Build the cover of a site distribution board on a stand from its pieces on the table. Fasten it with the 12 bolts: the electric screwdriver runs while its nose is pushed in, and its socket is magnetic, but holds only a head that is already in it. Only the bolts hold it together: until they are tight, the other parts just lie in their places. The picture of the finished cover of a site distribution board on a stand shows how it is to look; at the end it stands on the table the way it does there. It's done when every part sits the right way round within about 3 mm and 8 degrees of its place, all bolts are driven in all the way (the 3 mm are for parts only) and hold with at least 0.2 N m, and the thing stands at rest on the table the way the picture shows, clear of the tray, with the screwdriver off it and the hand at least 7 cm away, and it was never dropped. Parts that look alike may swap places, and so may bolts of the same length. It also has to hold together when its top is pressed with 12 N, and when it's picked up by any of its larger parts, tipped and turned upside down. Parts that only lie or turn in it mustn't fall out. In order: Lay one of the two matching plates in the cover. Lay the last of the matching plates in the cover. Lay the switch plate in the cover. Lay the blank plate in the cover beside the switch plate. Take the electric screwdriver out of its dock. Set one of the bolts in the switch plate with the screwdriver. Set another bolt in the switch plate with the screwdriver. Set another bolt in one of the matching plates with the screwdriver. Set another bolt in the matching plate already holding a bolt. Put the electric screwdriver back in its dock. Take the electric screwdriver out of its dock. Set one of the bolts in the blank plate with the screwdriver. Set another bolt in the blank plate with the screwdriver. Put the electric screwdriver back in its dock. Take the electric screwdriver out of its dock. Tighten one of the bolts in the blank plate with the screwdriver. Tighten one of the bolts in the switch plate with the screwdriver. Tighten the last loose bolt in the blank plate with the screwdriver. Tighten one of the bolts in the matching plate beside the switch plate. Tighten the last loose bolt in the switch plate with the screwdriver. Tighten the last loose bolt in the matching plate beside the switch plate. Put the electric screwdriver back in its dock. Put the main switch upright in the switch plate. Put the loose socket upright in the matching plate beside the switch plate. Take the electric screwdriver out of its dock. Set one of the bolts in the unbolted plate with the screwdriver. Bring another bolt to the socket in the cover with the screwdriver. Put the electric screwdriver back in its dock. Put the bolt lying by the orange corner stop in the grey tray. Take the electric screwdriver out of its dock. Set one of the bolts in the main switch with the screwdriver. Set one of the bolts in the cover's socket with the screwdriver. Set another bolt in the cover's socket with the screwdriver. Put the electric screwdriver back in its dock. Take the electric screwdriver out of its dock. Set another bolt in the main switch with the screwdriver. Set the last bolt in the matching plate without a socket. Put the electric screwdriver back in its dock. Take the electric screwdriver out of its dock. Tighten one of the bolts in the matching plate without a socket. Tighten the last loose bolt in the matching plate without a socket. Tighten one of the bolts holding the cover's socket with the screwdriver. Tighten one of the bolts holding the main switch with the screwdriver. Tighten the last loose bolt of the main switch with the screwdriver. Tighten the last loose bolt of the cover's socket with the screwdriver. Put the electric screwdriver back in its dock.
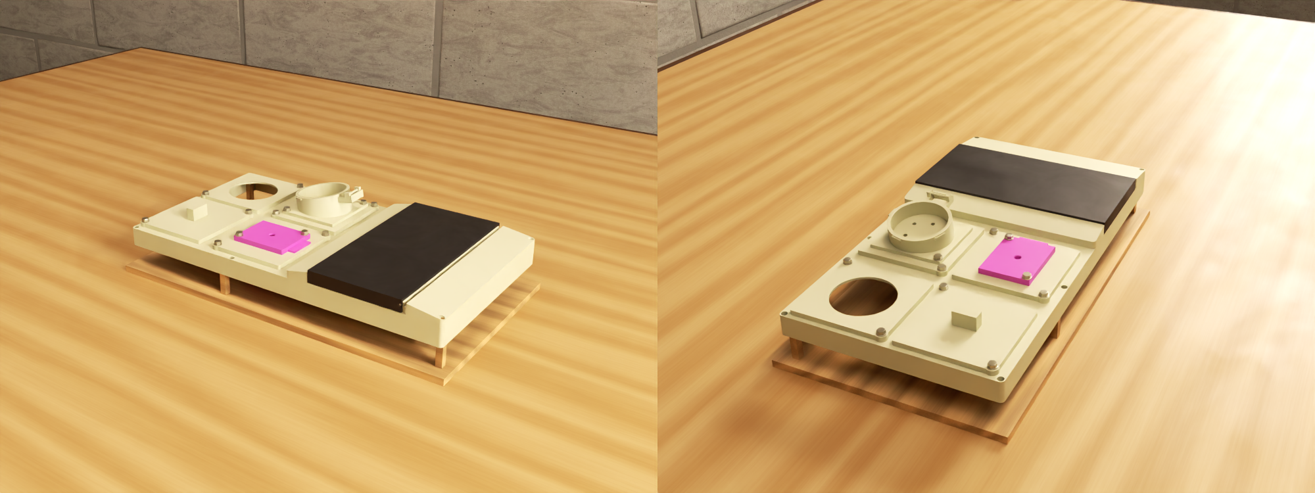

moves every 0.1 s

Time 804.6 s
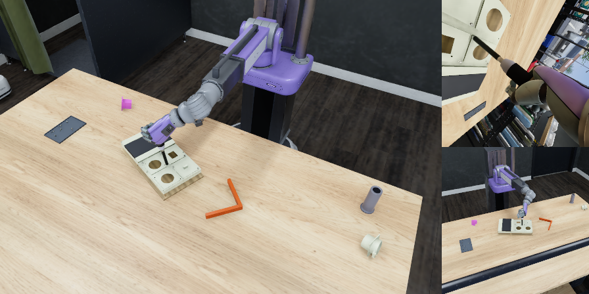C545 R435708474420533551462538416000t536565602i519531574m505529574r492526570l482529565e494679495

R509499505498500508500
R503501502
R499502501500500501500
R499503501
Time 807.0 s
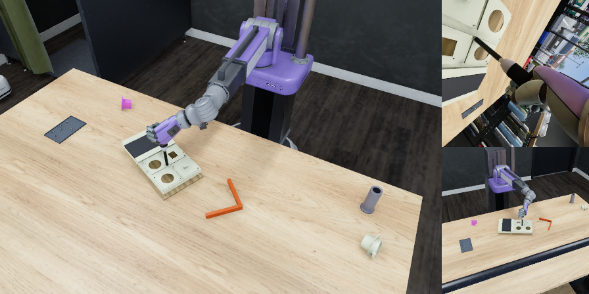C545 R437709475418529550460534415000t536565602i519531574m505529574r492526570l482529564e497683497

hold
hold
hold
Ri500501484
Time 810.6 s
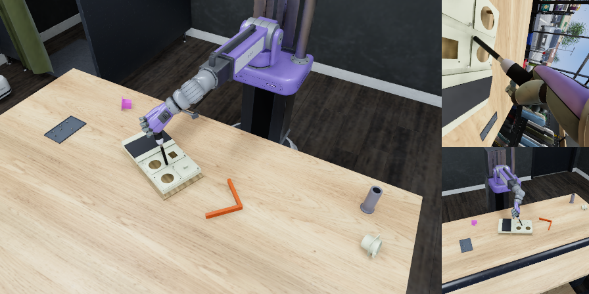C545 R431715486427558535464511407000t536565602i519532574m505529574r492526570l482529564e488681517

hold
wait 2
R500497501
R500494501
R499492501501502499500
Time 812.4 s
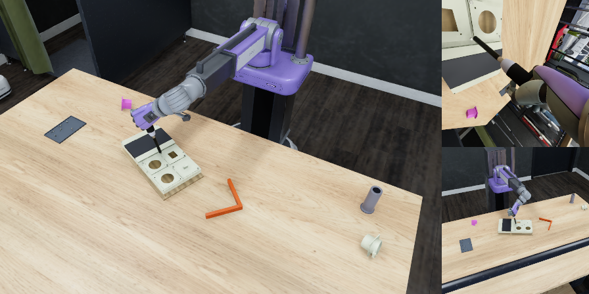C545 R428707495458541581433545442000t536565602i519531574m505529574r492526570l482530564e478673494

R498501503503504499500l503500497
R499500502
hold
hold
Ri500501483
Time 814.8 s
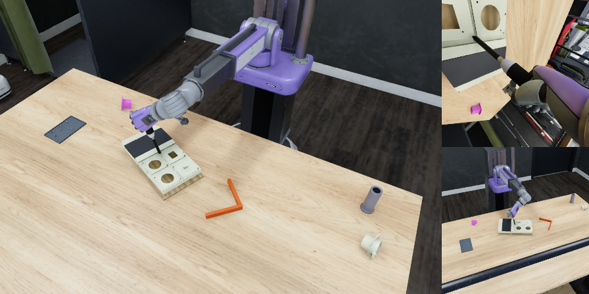C545 R427709496461539583431548446000t536565601i519531573m505529574r492526570l482529564e476676492

hold
hold
Rt498503499
R501500501
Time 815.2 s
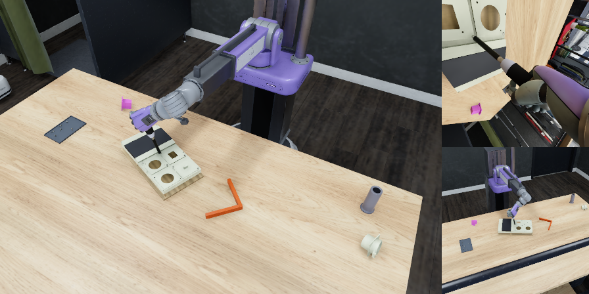C545 R427709496461539583431548446000t536565602i519531573m505529574r492526570l482529564e476676492

hold
R502500501
R502500501
R503500500
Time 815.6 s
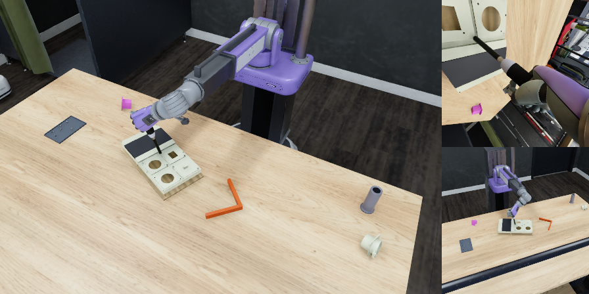C545 R428710496461539583431548445000t536565602i519531573m505529574r492526570l482529564e477676492

hold
R502500500
R502500501
hold
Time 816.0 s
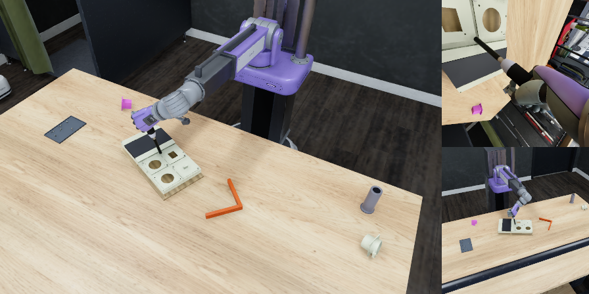C545 R429709496461539583431547445000t536565602i519531573m505529574r492526570l482529564e477676492

hold
hold
hold
R500500501
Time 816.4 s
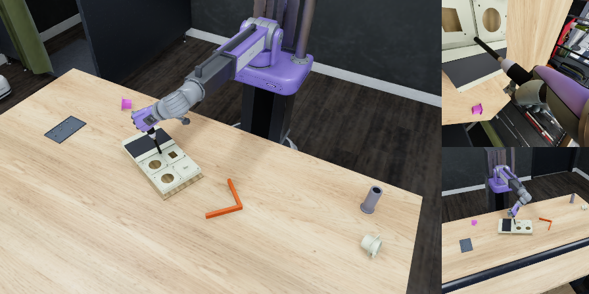C545 R429709496461539583431547445000t536565602i519531573m505529574r492526570l482529564e477676492

R499499501
R502498501501500503500l503501498
R509496499501500508500
R515494498502500512500
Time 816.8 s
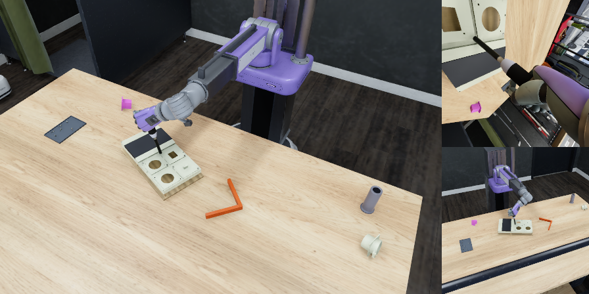C545 R431708495459536584427543446000t536565602i519531573m505529574r492526570l482529565e480677492

R517494498502500514500
R514496499502500512500i501501484
hold
R501501502
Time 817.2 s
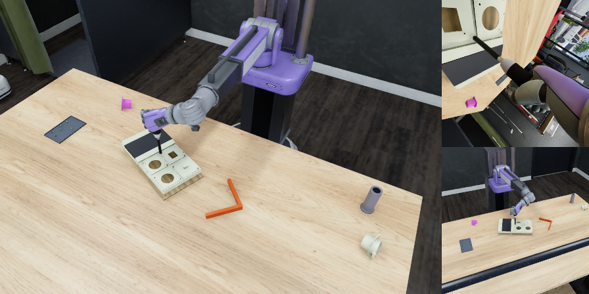C545 R435707495454528584423534447000t536565602i519531573m505529574r492526570l482529565e488681491

R499503502
R499503502
Rl503500497
hold
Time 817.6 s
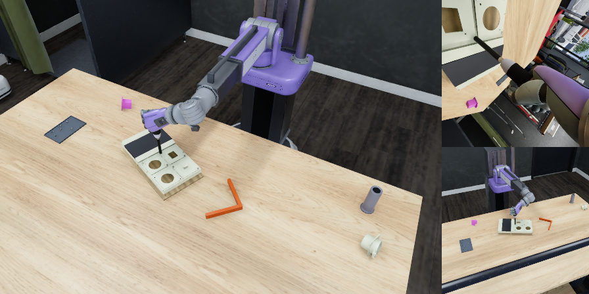C545 R435707495455529584423534447000t536565602i519531573m505529574r492526570l482529565e488681492

hold
hold
hold
hold
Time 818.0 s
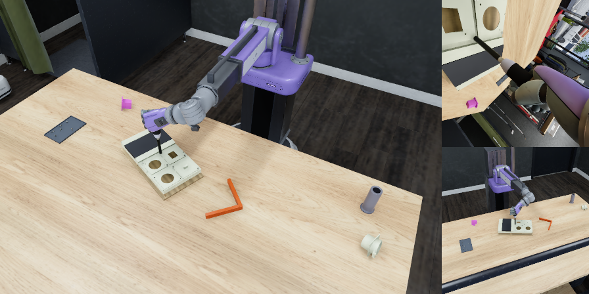C545 R435708495455529584423534447000t536565602i519531573m505529574r492526570l482529565e488681492

hold
hold
hold
Ri501500484
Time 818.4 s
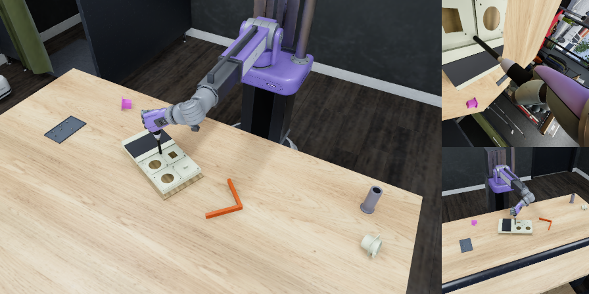C545 R435708495455529584423534447000t536565602i519531573m505529574r492526570l482529565e488682492

hold
Rl503501497
hold
hold
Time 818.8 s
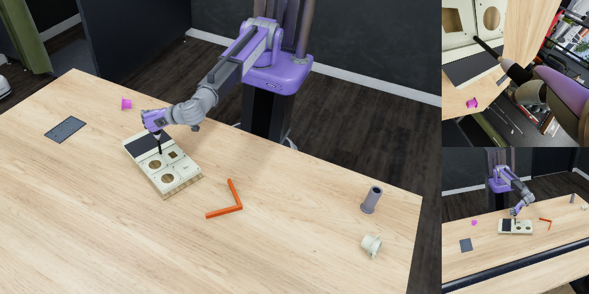C545 R435708495455529584423534447000t536565602i519531573m505529574r492526570l482529565e488682492

hold
hold
hold
Rt497503498
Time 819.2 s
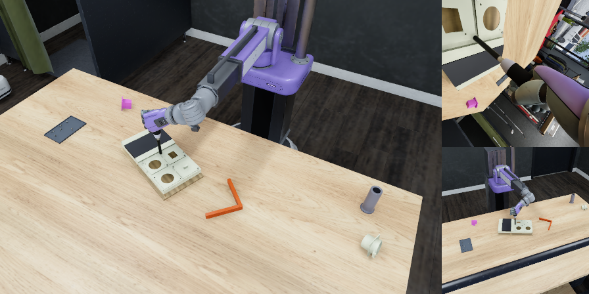C545 R435708495455529584423534447000t536565602i519531573m505529574r492526570l482529565e488682492

hold
hold
R500502501
R500503501
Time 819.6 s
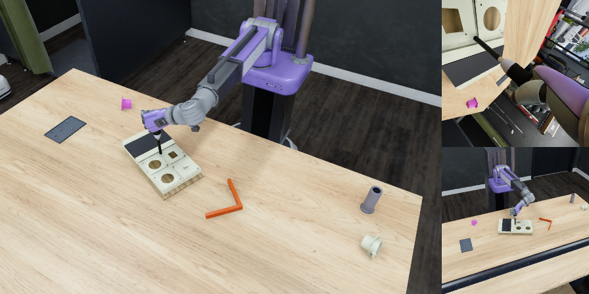C545 R435708495455529584423534447000t536565601i519531573m505529574r492526570l482529565e488682492

R500503501
Rt498503498
hold
R499502501
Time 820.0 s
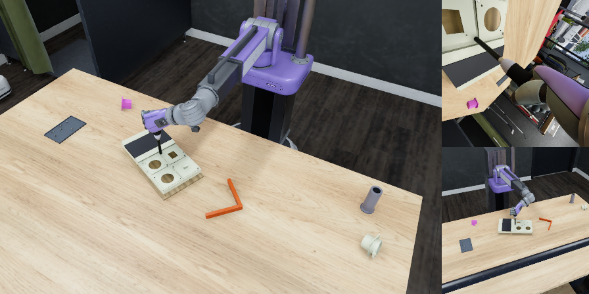C545 R435708495455529584423534447000t536566601i519531573m505529574r492526570l482529565e488682492

hold
R500502501
R500502500
Rt499503499i500501484
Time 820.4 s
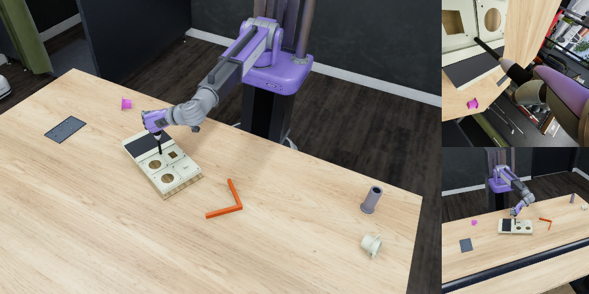C545 R435709495455529584423534447000t536566601i519531573m505529574r492526570l482529564e489682492

R499502501
hold
R500502501
hold
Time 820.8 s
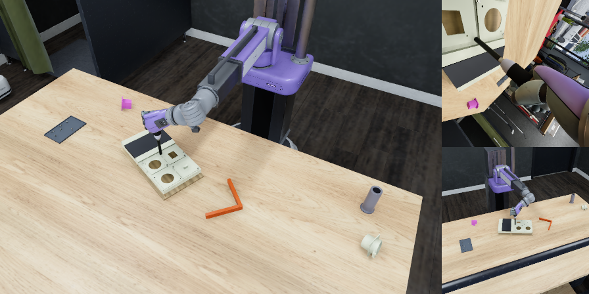C545 R435709495455529584423534446000t536565602i519532573m505529574r492526570l482529564e489682492

hold
R499502501i501500484
hold
hold
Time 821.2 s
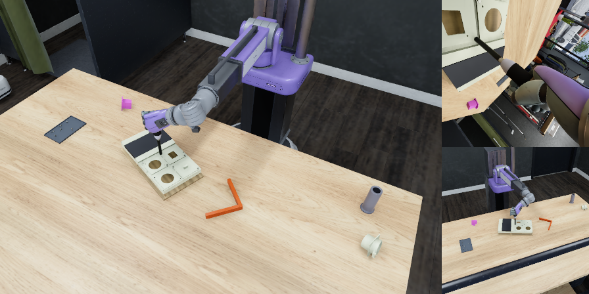C545 R435709495454529584423534446000t536565602i519532573m505529574r492526570l482529565e489683492

hold
Rl503500496
hold
R500500500
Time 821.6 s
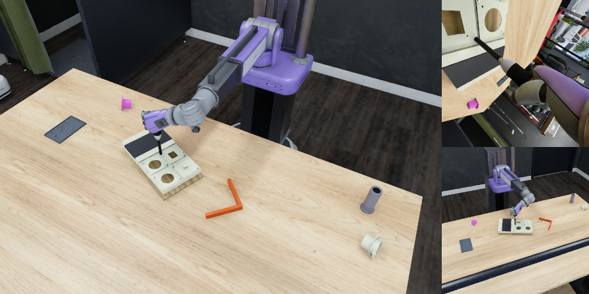C545 R435709495455529584423534446000t536565602i519531573m505529574r492526570l482529564e489683492

R500497499
Rl503501497
R500499500i501500484
hold
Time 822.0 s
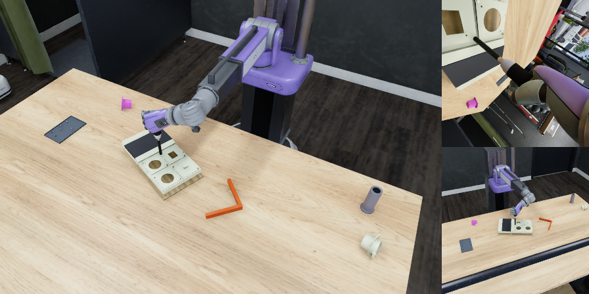C545 R436708495454528584423534447000t536565602i519531573m505529574r492526570l482529564e489682491

hold
hold
hold
R500501500
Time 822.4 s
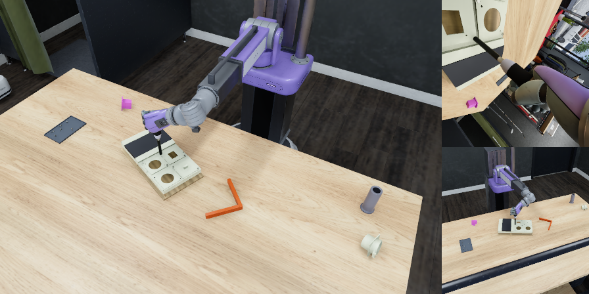C545 R436708495454528584422534447000t536565602i519531573m505529574r492526570l482529564e489682491

hold
R500500500t498503498
R498499499501500499500
R494499496504500496500
